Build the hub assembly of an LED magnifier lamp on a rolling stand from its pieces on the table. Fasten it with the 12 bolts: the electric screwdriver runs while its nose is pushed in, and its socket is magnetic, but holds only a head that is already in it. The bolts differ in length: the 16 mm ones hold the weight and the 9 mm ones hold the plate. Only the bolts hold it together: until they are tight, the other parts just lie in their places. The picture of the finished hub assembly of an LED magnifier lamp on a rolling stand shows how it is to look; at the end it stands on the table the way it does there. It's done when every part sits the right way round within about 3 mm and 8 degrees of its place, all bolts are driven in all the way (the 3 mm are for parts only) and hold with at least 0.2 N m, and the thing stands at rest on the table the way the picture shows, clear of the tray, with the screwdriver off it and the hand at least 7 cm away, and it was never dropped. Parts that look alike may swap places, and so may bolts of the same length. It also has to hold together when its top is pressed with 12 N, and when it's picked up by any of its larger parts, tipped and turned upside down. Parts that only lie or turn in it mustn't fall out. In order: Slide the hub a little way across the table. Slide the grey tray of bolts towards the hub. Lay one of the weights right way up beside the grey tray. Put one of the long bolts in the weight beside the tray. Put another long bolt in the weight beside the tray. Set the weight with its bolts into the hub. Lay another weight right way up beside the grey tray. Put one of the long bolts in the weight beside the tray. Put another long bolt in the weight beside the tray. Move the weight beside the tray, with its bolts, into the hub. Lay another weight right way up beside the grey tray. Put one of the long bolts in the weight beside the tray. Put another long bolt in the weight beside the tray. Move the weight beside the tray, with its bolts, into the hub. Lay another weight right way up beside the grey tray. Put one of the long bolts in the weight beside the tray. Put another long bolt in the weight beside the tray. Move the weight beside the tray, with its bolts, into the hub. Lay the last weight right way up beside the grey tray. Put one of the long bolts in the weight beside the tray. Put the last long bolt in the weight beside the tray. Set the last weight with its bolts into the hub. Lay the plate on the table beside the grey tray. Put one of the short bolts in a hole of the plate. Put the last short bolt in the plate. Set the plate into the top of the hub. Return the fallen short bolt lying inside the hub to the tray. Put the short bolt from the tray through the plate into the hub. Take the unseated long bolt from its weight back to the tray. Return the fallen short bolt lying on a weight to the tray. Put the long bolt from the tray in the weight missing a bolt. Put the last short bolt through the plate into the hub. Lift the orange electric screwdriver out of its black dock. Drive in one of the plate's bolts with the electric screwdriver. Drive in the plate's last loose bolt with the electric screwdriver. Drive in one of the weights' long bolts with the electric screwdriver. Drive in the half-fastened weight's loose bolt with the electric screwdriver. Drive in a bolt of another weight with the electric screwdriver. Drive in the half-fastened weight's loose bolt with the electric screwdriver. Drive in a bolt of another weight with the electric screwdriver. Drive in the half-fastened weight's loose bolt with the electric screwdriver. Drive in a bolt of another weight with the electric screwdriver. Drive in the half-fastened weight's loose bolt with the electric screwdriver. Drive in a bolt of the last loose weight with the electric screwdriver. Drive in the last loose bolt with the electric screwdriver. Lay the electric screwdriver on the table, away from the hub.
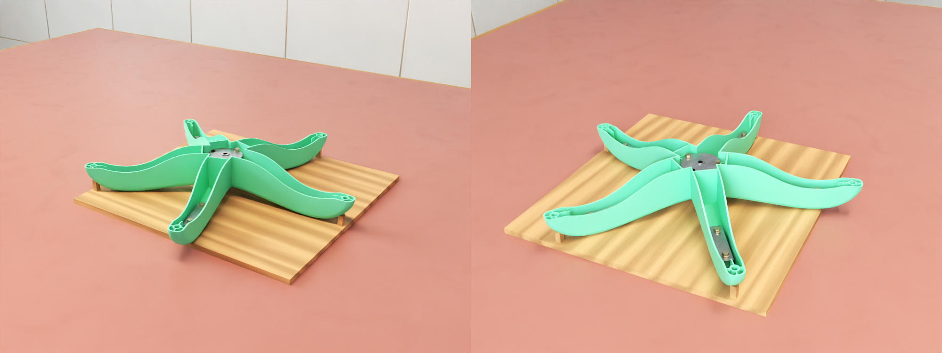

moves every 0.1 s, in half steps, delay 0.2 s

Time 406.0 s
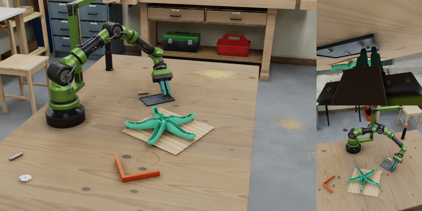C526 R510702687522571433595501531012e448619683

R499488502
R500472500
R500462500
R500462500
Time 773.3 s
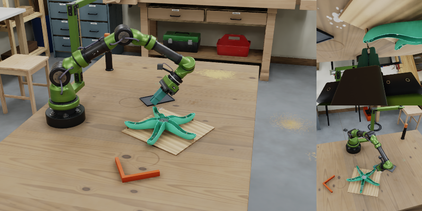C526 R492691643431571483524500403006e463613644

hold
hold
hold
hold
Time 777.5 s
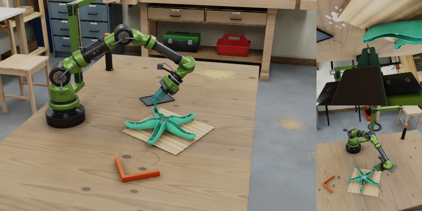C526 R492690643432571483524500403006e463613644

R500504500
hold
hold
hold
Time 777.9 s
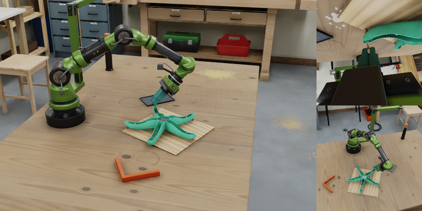C526 R492691643431571483524500403006e463613644

hold
hold
hold
hold
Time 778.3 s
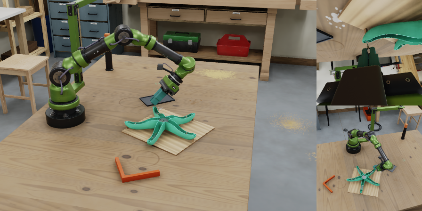C526 R492691643431571483524500403006e463613644

hold
hold
hold
hold
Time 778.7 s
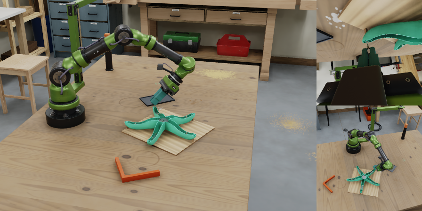C526 R492691643431571483524500403006e463613644

hold
hold
hold
hold
hold
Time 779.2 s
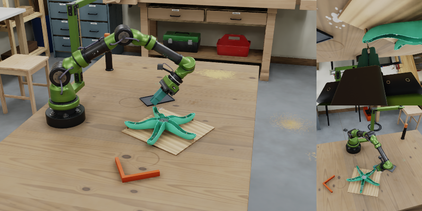C526 R492691643431571483524500403006e463613644

hold
hold
hold
hold
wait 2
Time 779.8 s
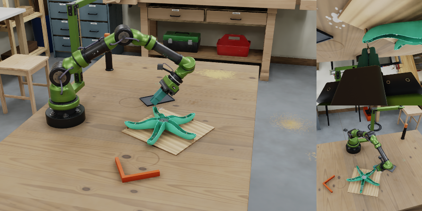C526 R492691643431571483524500403006e463613644

hold
hold
hold
hold
hold
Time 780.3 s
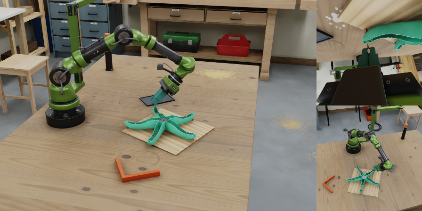C526 R492691643431571483524500403006e463613644

hold
hold
hold
hold
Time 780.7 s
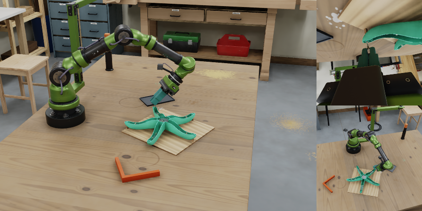C526 R492691643431571483524500403006e463613644

hold
hold
hold
hold
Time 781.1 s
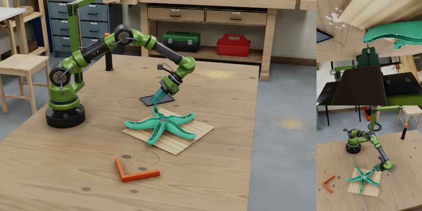C526 R492691643431571483524500403006e463613644

hold
hold
hold
hold
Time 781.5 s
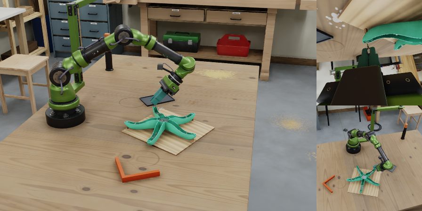C526 R492691643431571483524500403006e463613644

hold
hold
hold
hold
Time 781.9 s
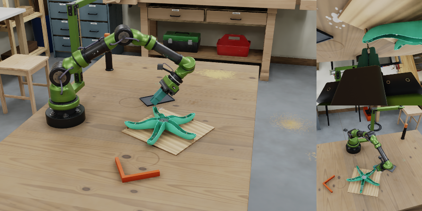C526 R492691643431571483524500403006e463613644

hold
hold
hold
hold
